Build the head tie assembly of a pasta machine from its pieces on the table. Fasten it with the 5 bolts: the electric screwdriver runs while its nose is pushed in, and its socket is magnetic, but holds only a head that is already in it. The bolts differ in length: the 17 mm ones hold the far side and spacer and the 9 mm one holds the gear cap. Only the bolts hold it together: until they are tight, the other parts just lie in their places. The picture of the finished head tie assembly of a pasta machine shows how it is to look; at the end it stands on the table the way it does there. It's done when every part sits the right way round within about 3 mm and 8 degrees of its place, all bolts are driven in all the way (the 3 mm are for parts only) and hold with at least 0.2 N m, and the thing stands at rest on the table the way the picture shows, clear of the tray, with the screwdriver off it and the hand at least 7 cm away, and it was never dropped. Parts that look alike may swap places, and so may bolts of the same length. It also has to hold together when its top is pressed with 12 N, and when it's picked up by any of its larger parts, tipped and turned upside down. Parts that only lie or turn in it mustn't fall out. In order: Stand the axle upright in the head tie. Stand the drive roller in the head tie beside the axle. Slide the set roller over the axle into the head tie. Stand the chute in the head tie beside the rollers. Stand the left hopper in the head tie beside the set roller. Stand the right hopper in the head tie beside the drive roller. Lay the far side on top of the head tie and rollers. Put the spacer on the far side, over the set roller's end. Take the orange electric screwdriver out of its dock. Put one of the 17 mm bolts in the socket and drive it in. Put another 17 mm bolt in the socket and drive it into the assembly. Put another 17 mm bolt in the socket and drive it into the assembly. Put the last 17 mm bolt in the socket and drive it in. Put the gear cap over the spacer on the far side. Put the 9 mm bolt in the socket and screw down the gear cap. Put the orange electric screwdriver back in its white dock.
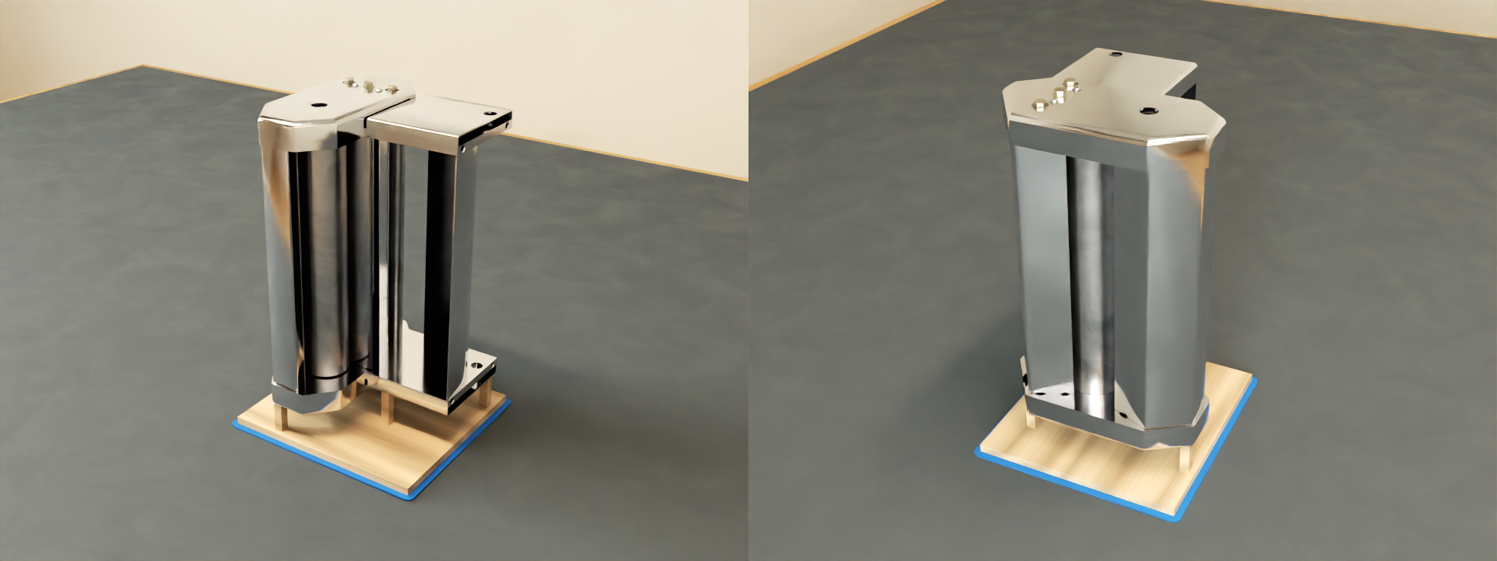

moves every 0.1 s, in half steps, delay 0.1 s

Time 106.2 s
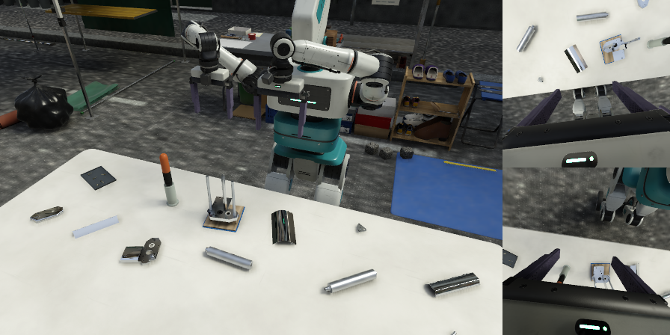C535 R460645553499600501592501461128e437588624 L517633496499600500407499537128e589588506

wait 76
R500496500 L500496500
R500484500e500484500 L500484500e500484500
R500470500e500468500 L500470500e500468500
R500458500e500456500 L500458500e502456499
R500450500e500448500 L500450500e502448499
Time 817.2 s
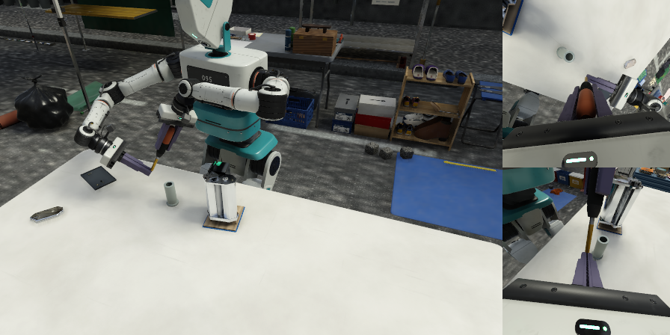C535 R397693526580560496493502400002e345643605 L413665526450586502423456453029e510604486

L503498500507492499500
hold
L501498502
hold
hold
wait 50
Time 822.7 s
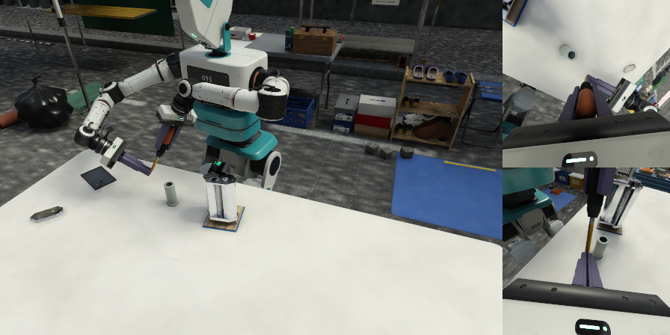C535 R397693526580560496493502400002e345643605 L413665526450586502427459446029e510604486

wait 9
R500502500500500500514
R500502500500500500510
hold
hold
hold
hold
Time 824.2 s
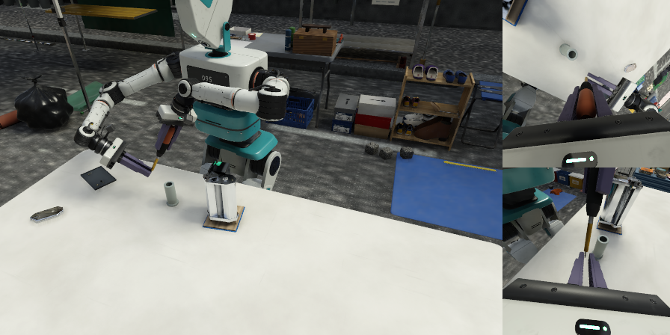C535 R397693526580560496493502400012e345643605 L413665526450587503426459446029e511604486

R487490500500500500534 L507486496
R466476503500502500500 L520466493499500496500
R451470505504508502500 L535446486499500490500
R450474506511520506500 L549434474498502486500
R453484509515528508500e482470540 L558432463498502483500
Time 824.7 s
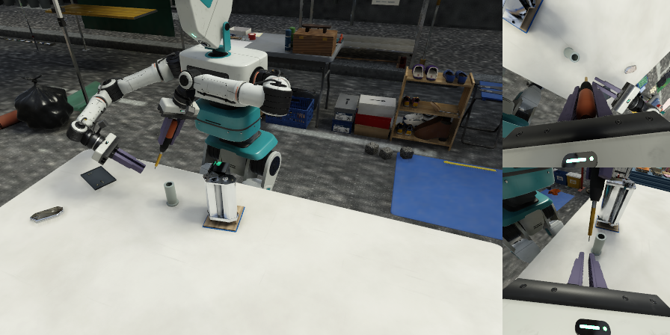C535 R389688527579561493488504401022e344641606 L419656523455589503424463446029e514601487

R454490514516530510500 L560432456498502483500e539468511
R451494516516532510500 L560432453498502483500
R449496518515532508500 L559432452497502481500
R449498520515530508500 L563438448497502481500
R447498522516530510500 L566442445497502481500
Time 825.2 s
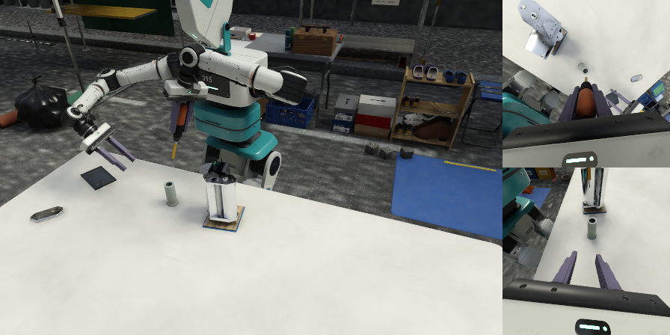C535 R375686531569569481459516410046e340634618 L435638511471596502418476449029e524593490

R446498523516530510500 L571450441496502480500
R447500522516530510500 L570458437496502477500
R449504520516530510500 L565474438497502476500e509484508
R453506522515530508500 L559500446496502474500e509480511
R453508525515530508500 L543520461496502480500e508480512
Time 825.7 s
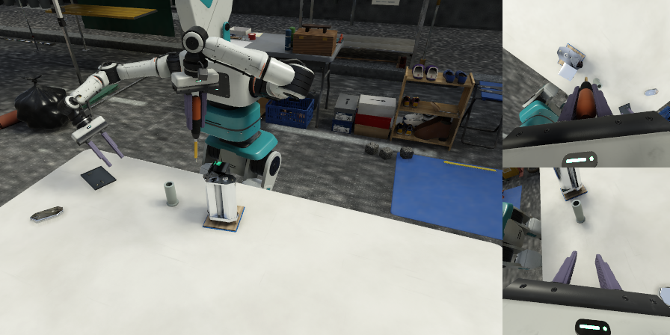C535 R360686537556579474433524430046e339629628 L454628495491600501413492451029e529589492

R450508525516530510500 L520530480497500487500e505484509
R450508525516530510500 L505526493
R450510528516530510500
R451510529516530510500 L500502500
R453510528516530510500
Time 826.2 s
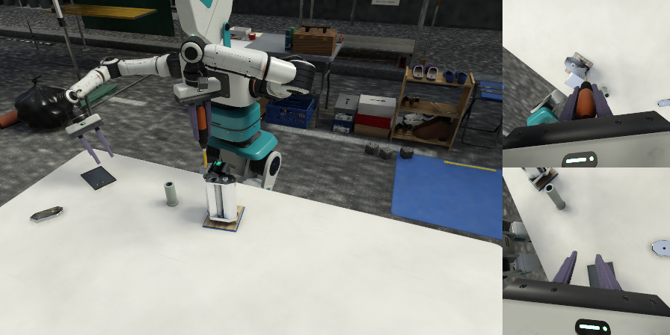C535 R346689544540587472414526457046e339626636 L458633491499600499412498452029e530587493

R453514528516530510500
R451516526516530510500
R453516525516530510500
R454516526516530510500
R458520528516530510500
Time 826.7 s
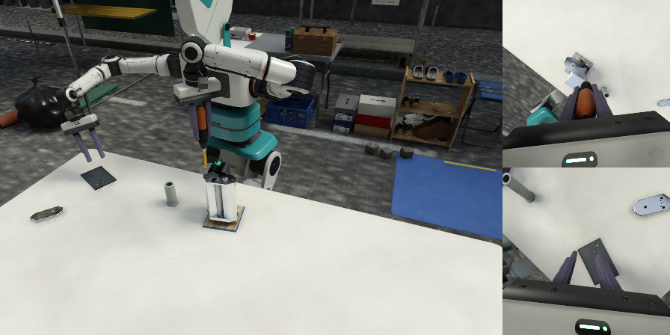C535 R333693552525594477403522488046e340625639 L458633491499600499413498452029e530587493

R460522530516530510500
R461524528516530510500
R461526526516530510500
R463528524516530510500
R466528522516530510500
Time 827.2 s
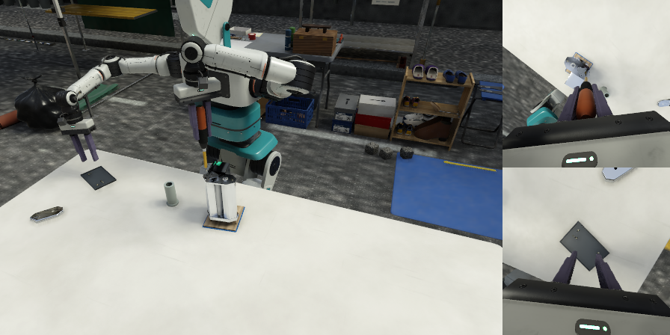C535 R321700560511599487403513520046e340625639 L458633491499600499413498452029e530587493

R472532519516530510500
R476536515515530511500e499500480
R484538512512524508500
R492540507505512503500
R498532501501504502500
